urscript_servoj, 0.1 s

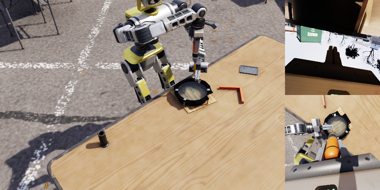R joints 115 10 -88 80 -67 100 22, 419 10 338, 0 0 -100, 77 -64 0, 36. L joints 2 32 -34 119 -131 20 -24, 426 27 105, 63 -76 -15, 77 64 4, 2. Torso joints 368. Base. Camera 1278 -940 1188, -61 40 -68, 61 79 -8
servoj([2.0075, 0.1734, -1.5335, 1.3981, -1.1626, 1.7507, 0.3906]) # right
rq_move(171) # right
servoj([0.0398, 0.5656, -0.5938, 2.0696, -2.2806, 0.3414, -0.4158]) # left
rq_move(251) # left
set_torso([0.368])
set_base([0.000, 0.000, 0.0000])

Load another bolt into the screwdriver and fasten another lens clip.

servoj([2.0095, 0.1731, -1.5322, 1.3970, -1.1616, 1.7528, 0.3906]) # right
rq_move(194) # right
servoj([0.0046, 0.5504, -0.6117, 2.0708, -2.2681, 0.2821, -0.4261]) # left
rq_move(255) # left
set_base([0.000, 0.000, 0.0003])
